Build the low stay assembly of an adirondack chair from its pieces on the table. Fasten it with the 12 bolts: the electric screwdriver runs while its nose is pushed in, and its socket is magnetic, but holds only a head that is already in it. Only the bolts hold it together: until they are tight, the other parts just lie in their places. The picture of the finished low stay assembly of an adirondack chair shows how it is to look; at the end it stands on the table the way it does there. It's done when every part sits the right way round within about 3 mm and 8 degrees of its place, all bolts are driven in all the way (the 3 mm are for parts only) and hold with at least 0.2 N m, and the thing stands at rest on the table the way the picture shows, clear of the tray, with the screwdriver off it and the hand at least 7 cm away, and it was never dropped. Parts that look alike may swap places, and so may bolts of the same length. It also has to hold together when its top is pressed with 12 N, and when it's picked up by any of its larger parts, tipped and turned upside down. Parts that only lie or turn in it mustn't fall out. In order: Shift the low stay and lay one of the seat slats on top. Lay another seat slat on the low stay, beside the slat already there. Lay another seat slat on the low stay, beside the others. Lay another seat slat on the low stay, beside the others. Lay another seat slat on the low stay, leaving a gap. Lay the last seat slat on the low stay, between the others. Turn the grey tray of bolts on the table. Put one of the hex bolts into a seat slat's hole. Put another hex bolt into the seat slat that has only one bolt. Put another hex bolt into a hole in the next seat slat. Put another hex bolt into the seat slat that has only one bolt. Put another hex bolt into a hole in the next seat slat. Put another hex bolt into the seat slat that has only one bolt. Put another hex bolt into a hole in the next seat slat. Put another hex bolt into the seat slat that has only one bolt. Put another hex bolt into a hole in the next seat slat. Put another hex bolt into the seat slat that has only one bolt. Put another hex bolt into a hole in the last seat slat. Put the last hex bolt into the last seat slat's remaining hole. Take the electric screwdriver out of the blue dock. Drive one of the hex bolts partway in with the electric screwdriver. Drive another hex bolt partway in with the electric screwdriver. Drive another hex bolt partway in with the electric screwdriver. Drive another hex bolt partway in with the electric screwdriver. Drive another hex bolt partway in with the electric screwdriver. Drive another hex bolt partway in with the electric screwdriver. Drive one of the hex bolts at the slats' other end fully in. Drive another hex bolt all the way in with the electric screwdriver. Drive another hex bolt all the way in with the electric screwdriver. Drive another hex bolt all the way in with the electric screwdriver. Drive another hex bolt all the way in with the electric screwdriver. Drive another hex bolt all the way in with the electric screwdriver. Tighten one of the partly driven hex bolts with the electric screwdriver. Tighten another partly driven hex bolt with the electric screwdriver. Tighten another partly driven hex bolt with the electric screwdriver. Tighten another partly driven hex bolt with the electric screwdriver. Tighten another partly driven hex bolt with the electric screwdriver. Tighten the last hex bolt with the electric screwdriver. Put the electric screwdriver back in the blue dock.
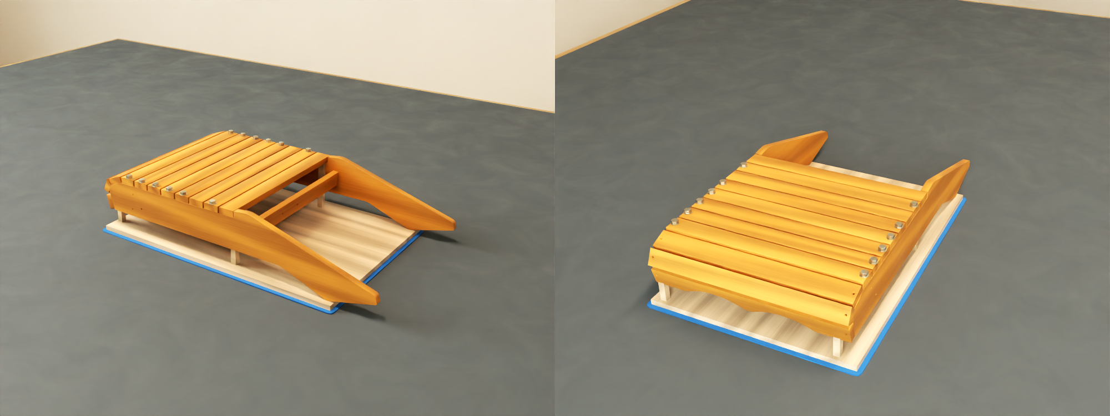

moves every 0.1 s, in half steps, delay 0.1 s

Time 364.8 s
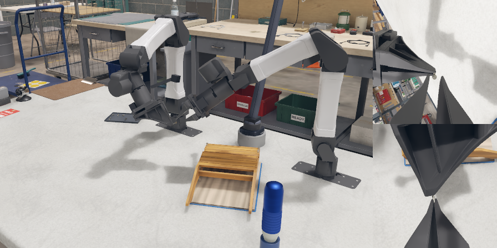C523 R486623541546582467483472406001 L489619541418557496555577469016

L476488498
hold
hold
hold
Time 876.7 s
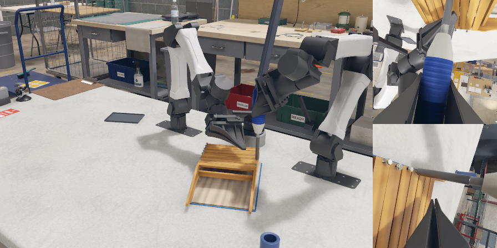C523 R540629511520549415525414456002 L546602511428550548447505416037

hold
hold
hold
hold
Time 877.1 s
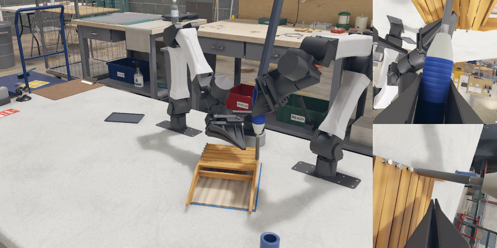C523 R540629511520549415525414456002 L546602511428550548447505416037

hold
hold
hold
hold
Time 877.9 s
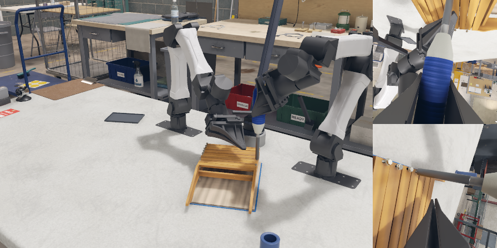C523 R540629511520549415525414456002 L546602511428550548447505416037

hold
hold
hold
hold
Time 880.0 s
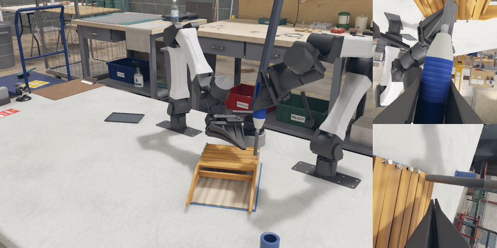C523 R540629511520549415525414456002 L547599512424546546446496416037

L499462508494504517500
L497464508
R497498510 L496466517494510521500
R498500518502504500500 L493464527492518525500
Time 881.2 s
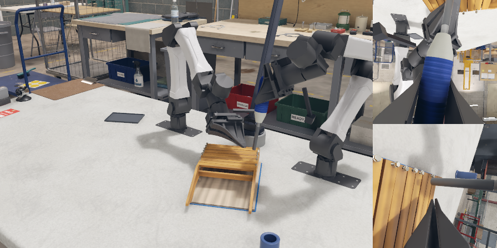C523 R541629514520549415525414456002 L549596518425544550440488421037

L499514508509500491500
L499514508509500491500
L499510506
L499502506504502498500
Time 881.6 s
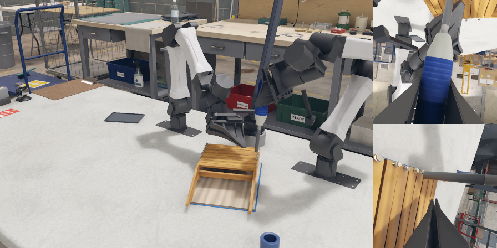C523 R541629514520550416525414455002 L550599518428547551440495420037

hold
hold
hold
L494490505501504506500
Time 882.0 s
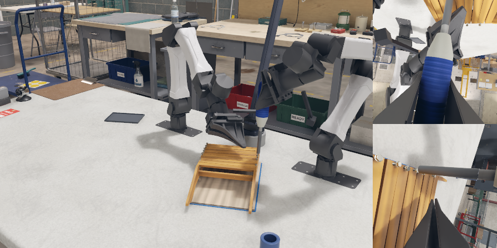C523 R541629514520550416525414455002 L550600518429548551440498420037

hold
hold
hold
L492488505
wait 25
L492484505499504510500
L493472507498504516500
L493460507494506521500
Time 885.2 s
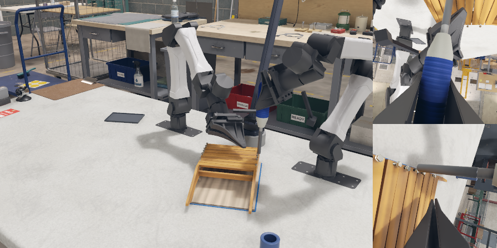C523 R541629514520550416525414455002 L550600518429548552440498420037

L495458509494506523500
L493454507492506523500
L490442499489504527500
L485436495487506529500
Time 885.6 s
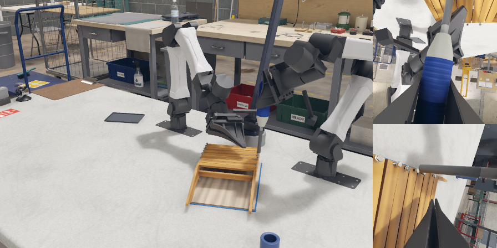C523 R541629514520550416525414455002 L551600519428548551441496420037

L484454498490508523500
L482476504495512515500
L485490510501512510500
L485494510503512508500
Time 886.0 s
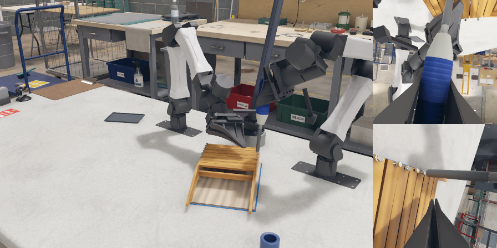C523 R541629514520550416525414455002 L550598518428547550440493420037

L487494511
L489492511501510510500
hold
hold
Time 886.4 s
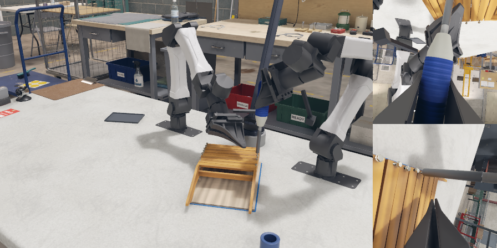C523 R541629514520550416525414455002 L550600518429548552439495421037

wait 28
L489482509
L491472509501506514500
L491466511
L491464511
L489464511500506516500
L489464509498508518500
L489466509494510519500
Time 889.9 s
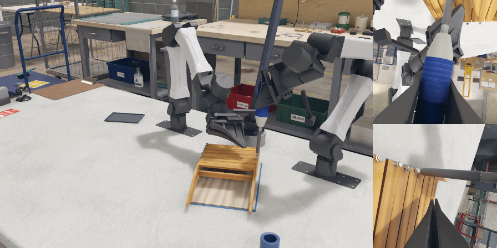C523 R541629514520550416525414455002 L550600519429548552439496421037

hold
L487466507496510519500
L487470507498510516500
L484474506499508514500
L482480504501508510500
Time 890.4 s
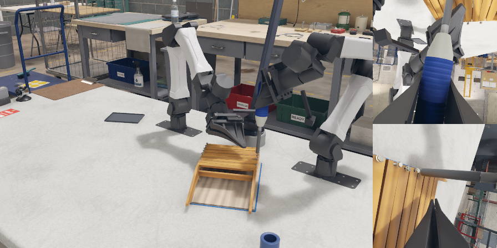C523 R541629514520550416525414455002 L550600519430548552438495422037

L480482502503508508500
L480486502503506506500
L482486502
hold
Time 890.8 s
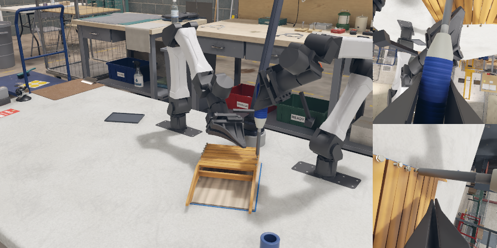C523 R541629514520550416525414455002 L549601518431549553438498422037

L486478505499506512500
hold
hold
hold
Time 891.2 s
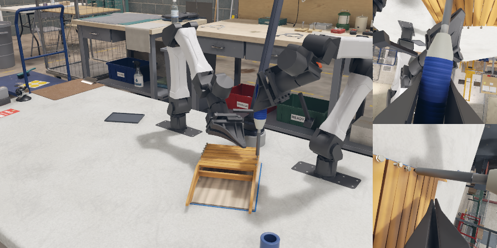C523 R541629514520550416525414455002 L549602518432550554438499422037

hold
hold
hold
hold
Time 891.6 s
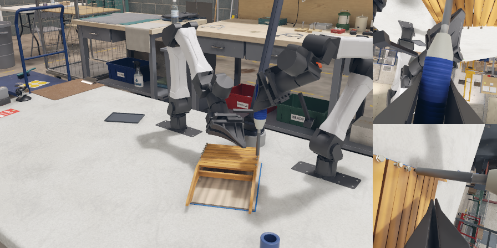C523 R541629514520550416525414455002 L549602518432550554438499422037

hold
hold
hold
hold
hold
hold
hold
hold
hold
hold
R497498508500502500500
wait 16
L488480503499504510500
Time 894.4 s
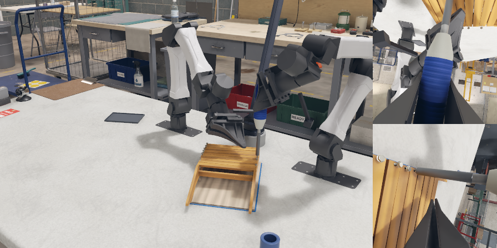C523 R541629514520550416525414455002 L549602518432550554437499422037

L490484501499502508500
L490486497
L489486493497500508500
hold
L489484493
R497498508 L489484493497502510500
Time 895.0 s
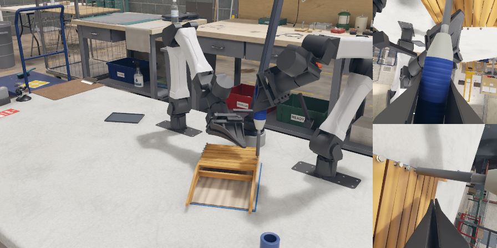C523 R541629514520550416525414455002 L548602518432550553438499421037

hold
L489482493
hold
hold
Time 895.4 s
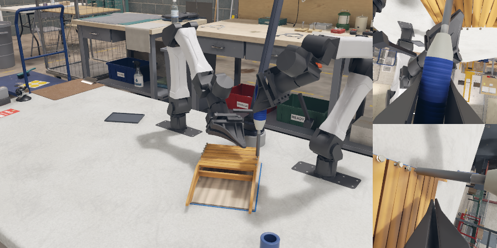C523 R541629514520550416525414455002 L548602517432550553438499421037

L491482495495502511500
L492482497497502510500
L492482501
L492482503499502508500
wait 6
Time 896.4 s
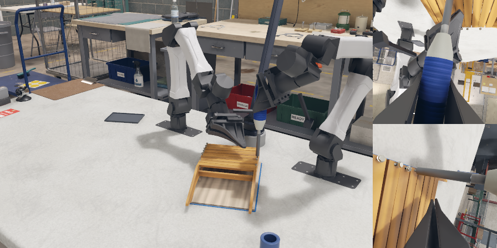C523 R541629514520550416525414455002 L548602518432550554438500422037

hold
hold
hold
R497498508
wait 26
L498492500498500502500
L506504499500498496500
L508514497501498490500
L508520495503498486500
L508526495502496484500
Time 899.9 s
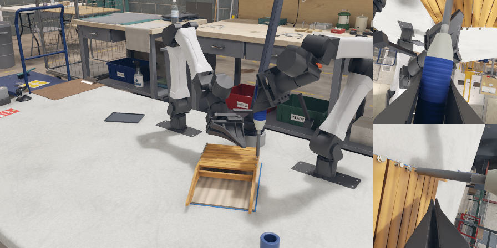C523 R541630514520550416525414455002 L548602517432550553438500421037

L508530495504496481500
L512530495502496482500
L514532495502496480500
hold
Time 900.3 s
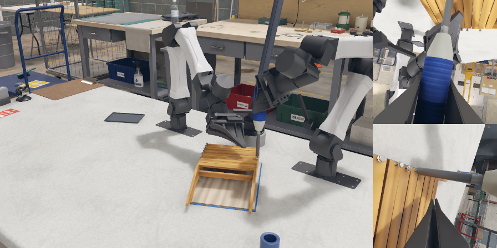C523 R541630514520550416525414455002 L548603517433551554438502422037

L514530495
hold
hold
L516528496
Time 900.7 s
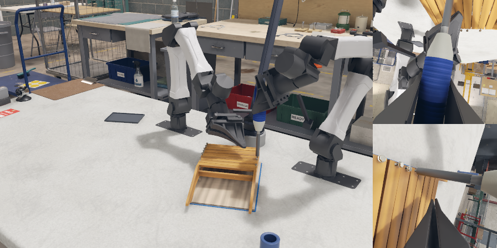C523 R541630514520550416525414455002 L548603517433551554438502422037

hold
L516528496
hold
hold
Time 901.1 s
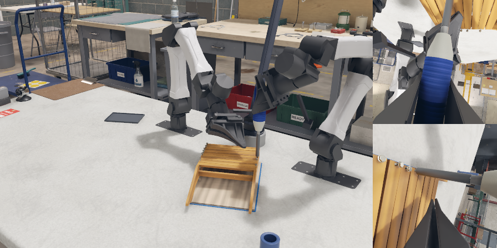C523 R541630514520550416525414455002 L548603517433551554438502422037

L514530497502496482500
hold
L514528497
L510510499499498494500
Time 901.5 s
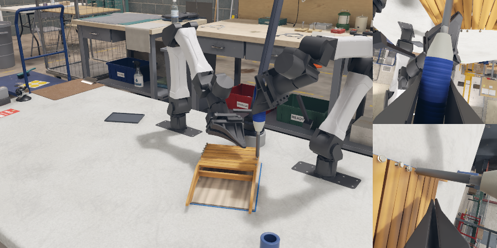C523 R541630514520550416525414455002 L548604517434551554438503422037

L507490505496500504500
L503478508497502510500
L499472508497504514500
L497474506497504514500
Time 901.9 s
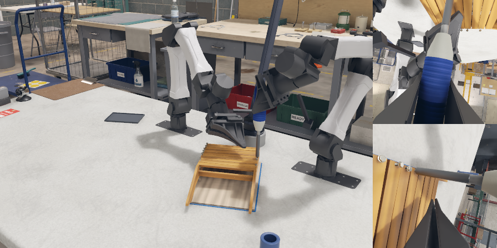C523 R541630514520550416525414455002 L548603517433550554438501422037

hold
hold
hold
hold
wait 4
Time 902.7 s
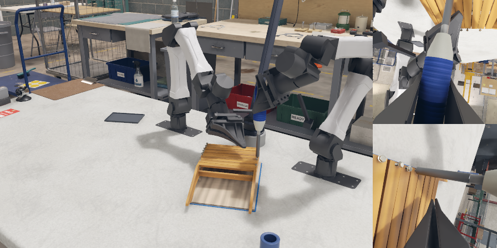C523 R541630514520550416525414455002 L548602517432550554438500422037

hold
hold
hold
hold
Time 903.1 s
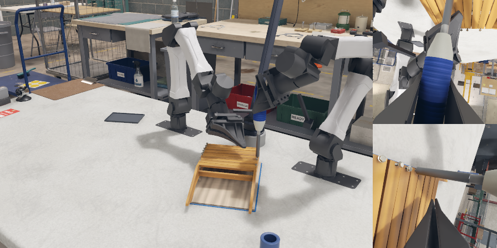C523 R541630515520550416525414455002 L548603517432550554438500422037

hold
hold
hold
hold
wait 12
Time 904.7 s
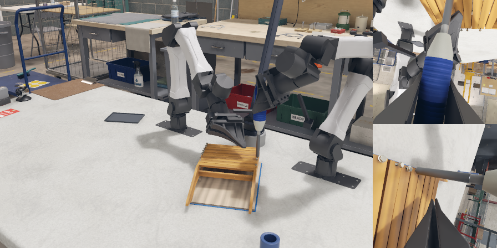C523 R541630515520550416525414455002 L548603517432550554438500422037

hold
hold
hold
hold
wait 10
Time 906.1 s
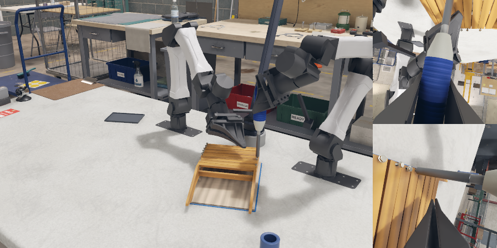C523 R541630515520550416525414455002 L548603517432550554438500422037

hold
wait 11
L495468507498504516500
L491454509496506524500
L487440511493508533500
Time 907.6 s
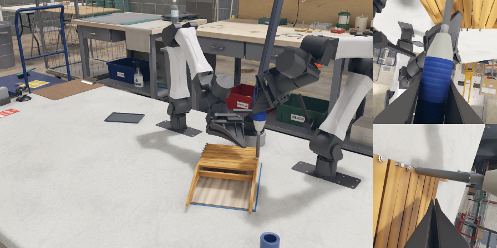C523 R541630515520550416525414455002 L548602517432550554438500422037

L486428516492510539500
L486422516490512543500
L483424514492512541500
L485432512494510535500
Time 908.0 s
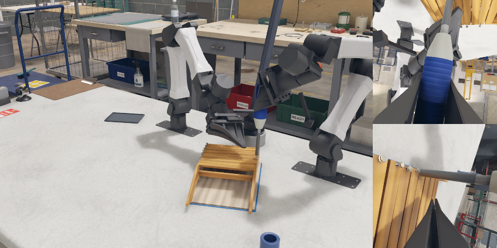C523 R541630515520550416525414455002 L549600518430549553438496422037

L491444511493508529500
L497452508492506525500
L501458508492504523500
L503462508492504521500
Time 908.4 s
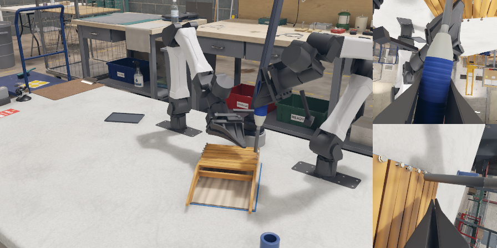C523 R541630515520550416525414455002 L549599519429546553438493422037

hold
R497498508 L497462510494508519500
R497498512 L490446519495516527500
R498498518 L487434527493522533500
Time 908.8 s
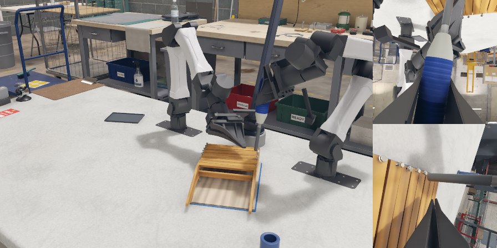C523 R541630515520550416525414455002 L550597519428546552438490422037

R500498524 L485430534494524535500
R501498530502502498500 L487436533495524531500
R503498532 L491458529500518520500
R503500530 L494482519503510508500
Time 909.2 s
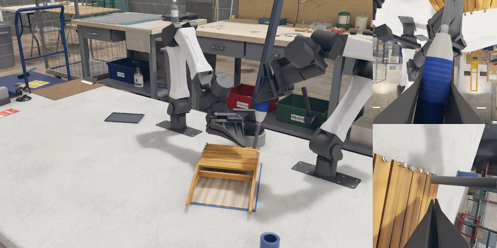C523 R542629516520550416525414455002 L550596521429544555434488425037

R500502524502502500500 L497500510508504497500
L499512508509502491500
L499516506511502489500
L501516508509502491500
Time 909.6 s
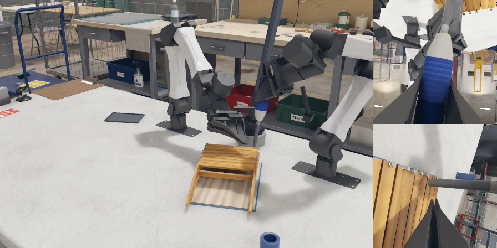C523 R543628518521549415525414456002 L551597523431545557433490427037

L499510508
L499504508
R497506512
hold
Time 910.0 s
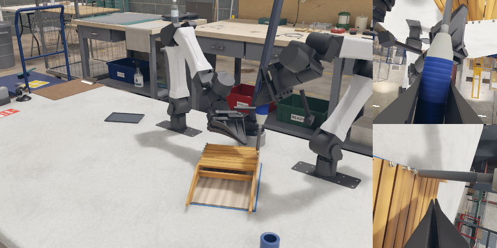C523 R543629518520549415525414456002 L551600523434547558433496426037

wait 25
L495490507
L493480507499506512500
L491468507498508518500
L489466507496510521500
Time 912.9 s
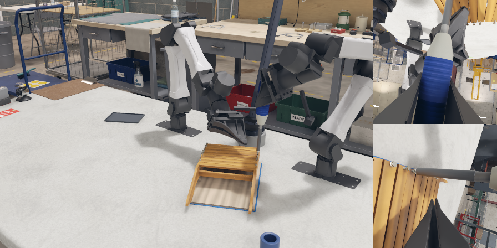C523 R543629518520549415525414456002 L551600523434548558433497426037

hold
L489466509496510521500
L489466509496510521500
hold
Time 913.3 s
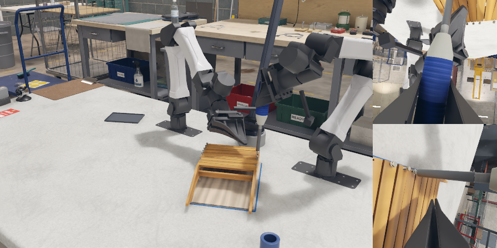C523 R543629518520549415525414456002 L551600523434547558432495427037

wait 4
L489466511
hold
hold
hold
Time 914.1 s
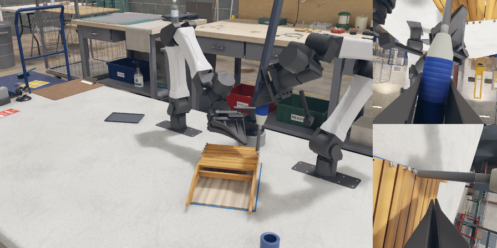C523 R543629518520549415525414456002 L551600523434547559431495428037

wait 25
L484468506500506516500
L482472504501506514500
L480476502501506512500
L480478500503504510500
L482480500503504510500
L484480500501504510500
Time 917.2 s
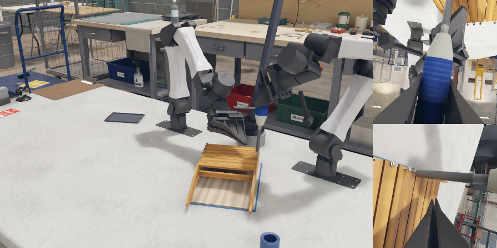C523 R543629519520549415525414456002 L551601523435548559431496428037

L484480502501504510500
hold
hold
hold
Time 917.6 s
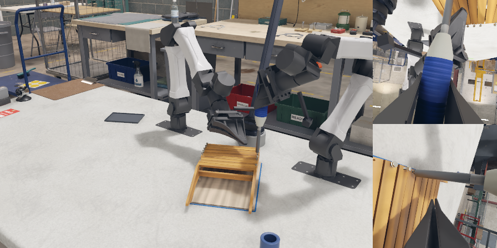C523 R543629519520549415525414456002 L550601523436548559431498428037

hold
hold
hold
hold
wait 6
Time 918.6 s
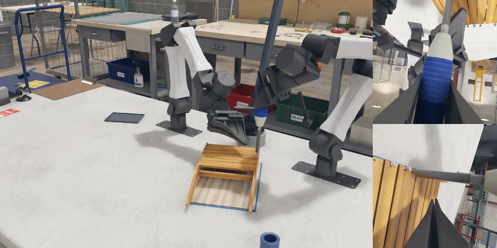C523 R543629519520549415525414456002 L550601523436548560431498428037

hold
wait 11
L488470505498504516500
L493458509496506524500
L495454511495506527500
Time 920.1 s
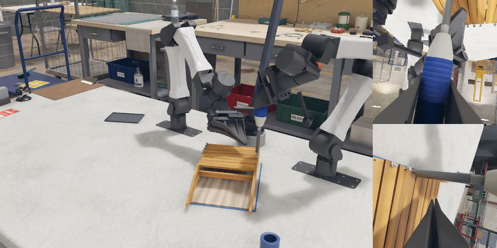C523 R543629519520549415525414456002 L550601523436548560431498428037

L497452510
L495456511495506527500
L491460507494508525500
hold
